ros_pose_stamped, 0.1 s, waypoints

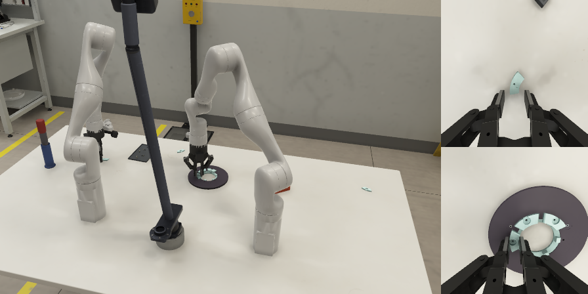R 399 14 38, 0 0 -100, 41 -91 0, 16. L 419 501 27, 0 1 -100, -80 -60 0, 34. Camera -1001 -411 991, 85 20 -49, 24 -97 2
right_pose: {position: {x: 0.3992, y: 0.0137, z: 0.0384}, orientation: {x: -0.978, y: -0.207, z: 0.000, w: 0.000}}
right_gripper: {position: 0.0159}
left_pose: {position: {x: 0.4195, y: 0.5007, z: 0.0273}, orientation: {x: -0.894, y: 0.448, z: 0.001, w: 0.002}}
left_gripper: {position: 0.0345}

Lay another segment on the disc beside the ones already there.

right_pose: {position: {x: 0.4001, y: 0.0126, z: 0.0364}, orientation: {x: -0.978, y: -0.209, z: 0.002, w: -0.001}}
right_gripper: {position: 0.0261}
left_pose: {position: {x: 0.4198, y: 0.5007, z: 0.0279}, orientation: {x: -0.893, y: 0.449, z: 0.000, w: 0.000}}
left_gripper: {position: 0.0115}
